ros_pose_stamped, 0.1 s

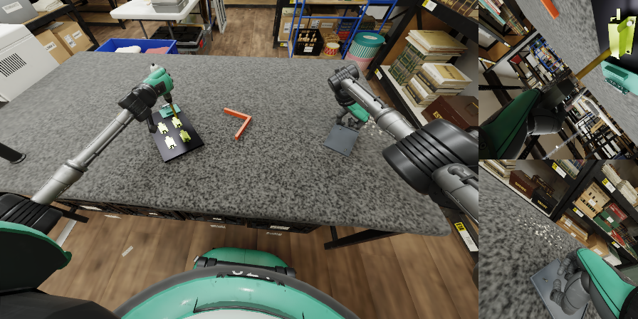R 646 -352 33, 0 0 -100, -8 -100 0, 2, tips 18 35 106, 18 60 108, 6 43 74, -10 40 66, -22 39 59. L 684 379 179, 76 65 -7, -64 76 11, 0, tips 34 -64 103, 20 -40 66, 5 -38 66, -9 -35 61, -22 -33 58. Base. Camera 135 8 509, 55 7 -83, 10 -99 -2
right_pose: {position: {x: 0.6463, y: -0.3516, z: 0.0325}, orientation: {x: -0.999, y: 0.039, z: 0.001, w: 0.000}}
right_gripper: {position: 0.0021}
right_thumb: {thumb_x: 0.0179, thumb_y: 0.0345, thumb_z: 0.1065}
right_index: {index_x: 0.0181, index_y: 0.0599, index_z: 0.1082}
right_middle: {middle_x: 0.0064, middle_y: 0.0433, middle_z: 0.0740}
right_ring: {ring_x: -0.0104, ring_y: 0.0399, ring_z: 0.0657}
right_little: {little_x: -0.0216, little_y: 0.0388, little_z: 0.0591}
left_pose: {position: {x: 0.6842, y: 0.3788, z: 0.1786}, orientation: {x: -0.215, y: 0.698, z: 0.271, w: 0.627}}
left_gripper: {position: 0.0000}
left_thumb: {thumb_x: 0.0344, thumb_y: -0.0643, thumb_z: 0.1027}
left_index: {index_x: 0.0203, index_y: -0.0397, index_z: 0.0656}
left_middle: {middle_x: 0.0055, middle_y: -0.0384, middle_z: 0.0656}
left_ring: {ring_x: -0.0094, ring_y: -0.0346, ring_z: 0.0612}
left_little: {little_x: -0.0224, little_y: -0.0328, little_z: 0.0582}
base: {forward: 0.0000, left: 0.0000, turn_left: 0.000}

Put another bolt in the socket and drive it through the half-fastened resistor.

right_pose: {position: {x: 0.6472, y: -0.3512, z: 0.0324}, orientation: {x: -0.999, y: 0.039, z: 0.001, w: 0.000}}
right_gripper: {position: 0.0022}
right_index: {index_x: 0.0181, index_y: 0.0597, index_z: 0.1081}
right_middle: {middle_x: 0.0063, middle_y: 0.0435, middle_z: 0.0742}
right_ring: {ring_x: -0.0104, ring_y: 0.0398, ring_z: 0.0657}
right_little: {little_x: -0.0215, little_y: 0.0389, little_z: 0.0591}
left_pose: {position: {x: 0.6845, y: 0.3788, z: 0.1733}, orientation: {x: -0.212, y: 0.695, z: 0.274, w: 0.630}}
left_thumb: {thumb_x: 0.0340, thumb_y: -0.0653, thumb_z: 0.1020}
left_index: {index_x: 0.0214, index_y: -0.0479, index_z: 0.0578}
left_middle: {middle_x: 0.0058, middle_y: -0.0459, middle_z: 0.0591}
left_ring: {ring_x: -0.0102, ring_y: -0.0417, ring_z: 0.0543}
left_little: {little_x: -0.0214, little_y: -0.0400, little_z: 0.0474}
base: {forward: 0.0000, left: 0.0001, turn_left: 0.000}
